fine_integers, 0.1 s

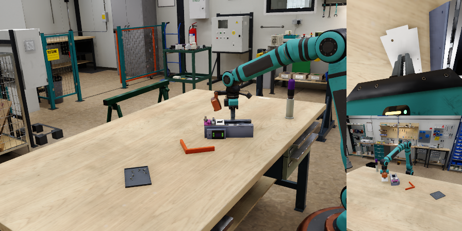R 682 -297 798, -1 -1 -100, -37 93 -1, 7. Base. Camera 182 1325 1361, 45 -84 -30, -89 -45 -5
68201,-29704,79801,5915,-30711,180,659,0,0,0

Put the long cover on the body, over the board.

68108,-29592,80741,5905,-30712,183,0,-1,22,0
